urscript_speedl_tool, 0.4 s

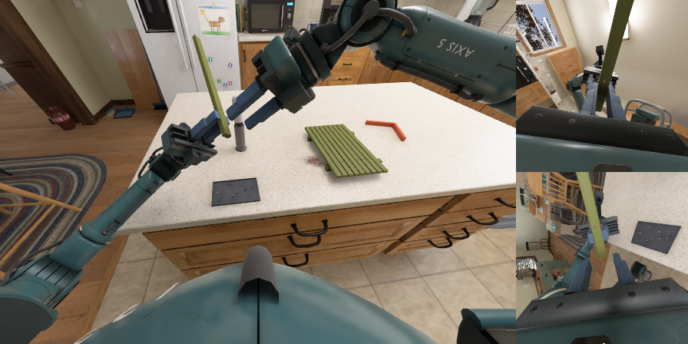R -28 152 295, -76 65 1, 56 66 50, 40. L -81 175 326, 77 -64 0, -56 -66 -50, 17. Base. Head 0 45. Camera 438, 0 71 71, 100 0 0

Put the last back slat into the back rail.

speedl(in_tool([0.000, 0.000, 0.000, 0.00, 0.00, 0.00]), a=5) # right
rq_move(162) # right
speedl(in_tool([0.000, 0.000, 0.000, 0.00, 0.00, 0.00]), a=5) # left
rq_move(254) # left
set_base([0.025, -0.121, -0.091])
set_head([0.00, 0.00])
